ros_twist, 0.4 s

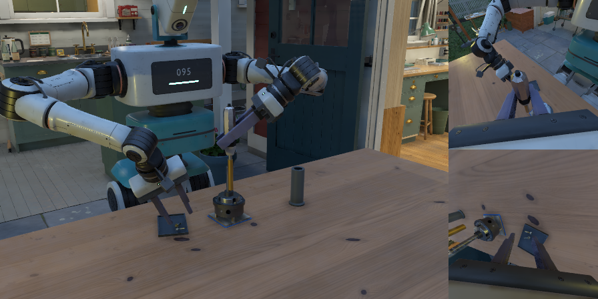R 402 -162 57, -27 44 -86, -25 -89 -38, 46. L 445 -51 242, -39 -66 -64, -86 50 0, 30. Base. Camera 1305 -593 540, -81 51 -30, 54 84 -1

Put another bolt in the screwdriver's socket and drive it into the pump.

right_twist: {linear: {x: -0.009, y: -0.010, z: -0.022}, angular: {x: -0.61, y: 0.16, z: -0.98}}
right_gripper: {position: 0.037}
left_twist: {linear: {x: 0.000, y: 0.000, z: 0.000}, angular: {x: 0.00, y: 0.00, z: 0.00}}
left_gripper: {position: 0.000}
cmd_vel: {linear: {x: 0.000, y: 0.000}, angular: {z: 0.000}}
